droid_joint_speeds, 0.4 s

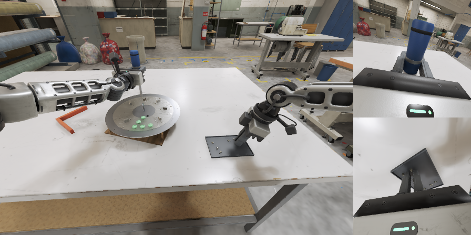R joints 108 59 -123 103 -75 58 148, 456 -256 17, 10 25 -96, -93 37 0, 9. L joints 91 25 -109 65 -23 -29 -55, 758 116 187, 97 -26 0, -26 -97 0, 34. Torso joints 272. Base. Head -4 38. Camera 126 -6 398, 79 -6 -62, -7 -100 0

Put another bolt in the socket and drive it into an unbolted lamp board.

[0.00, 0.00, 0.00, 0.00, 0.00, 0.00, 0.00, 0.92, -0.03, 0.00, 0.02, -0.03, -0.05, 0.02, 0.03, 1.00, 0.000, 0.000, 0.000, 0.000, 0.00, 0.00]
